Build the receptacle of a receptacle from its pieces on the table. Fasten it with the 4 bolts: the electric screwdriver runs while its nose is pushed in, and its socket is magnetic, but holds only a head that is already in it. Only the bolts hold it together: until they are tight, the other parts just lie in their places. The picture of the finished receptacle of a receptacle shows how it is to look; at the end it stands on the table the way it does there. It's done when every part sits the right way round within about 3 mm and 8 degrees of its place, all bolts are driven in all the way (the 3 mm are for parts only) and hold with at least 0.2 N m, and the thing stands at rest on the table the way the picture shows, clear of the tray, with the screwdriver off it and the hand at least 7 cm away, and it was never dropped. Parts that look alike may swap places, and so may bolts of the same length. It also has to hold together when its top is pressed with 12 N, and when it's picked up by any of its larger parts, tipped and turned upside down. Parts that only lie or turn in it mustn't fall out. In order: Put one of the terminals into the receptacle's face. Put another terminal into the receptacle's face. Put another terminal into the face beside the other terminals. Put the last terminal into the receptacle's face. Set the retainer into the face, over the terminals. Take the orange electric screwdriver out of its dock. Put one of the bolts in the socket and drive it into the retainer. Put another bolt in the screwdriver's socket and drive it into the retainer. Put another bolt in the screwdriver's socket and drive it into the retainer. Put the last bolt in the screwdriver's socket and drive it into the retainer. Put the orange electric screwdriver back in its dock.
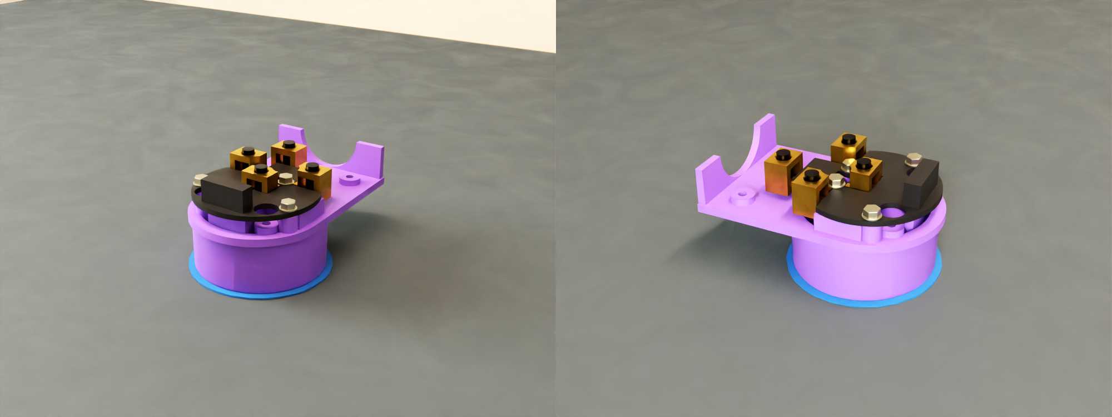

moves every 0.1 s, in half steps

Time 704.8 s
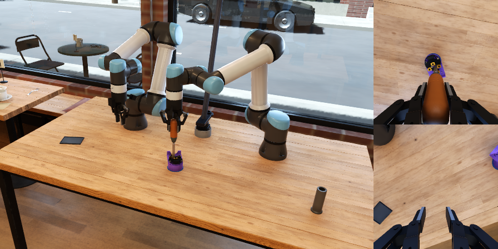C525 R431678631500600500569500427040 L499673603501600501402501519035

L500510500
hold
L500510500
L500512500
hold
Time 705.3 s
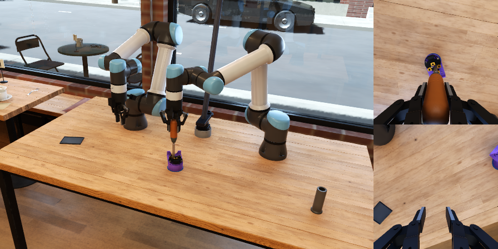C525 R431678631500600500569500427040 L499674603501600501402501519035

hold
L501512501
hold
hold
hold
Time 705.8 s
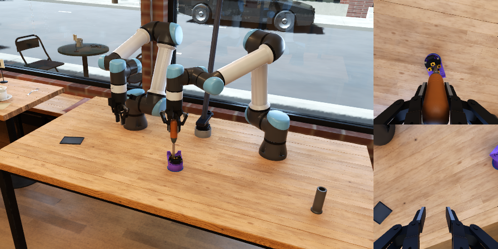C525 R431678631500600500569500427040 L499674603501600501402501519035

hold
hold
hold
hold
hold
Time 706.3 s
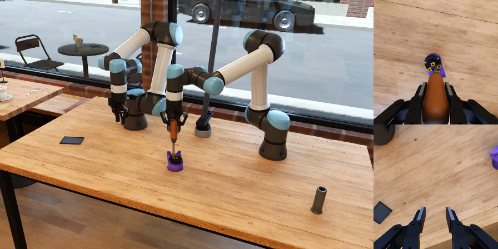C525 R431678631500600500569500427040 L499674603501600501402501519035

hold
hold
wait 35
L500504500
L500488500
L500470500
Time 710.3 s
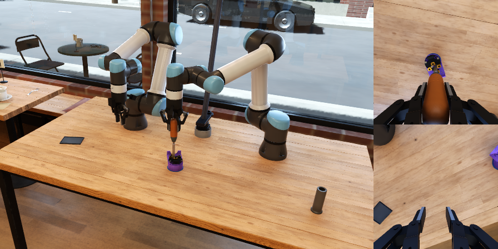C525 R431678631500600500569500427040 L499673603501600501402501519035

L500452500
L501438499
L506434497
L521442490
L548454475
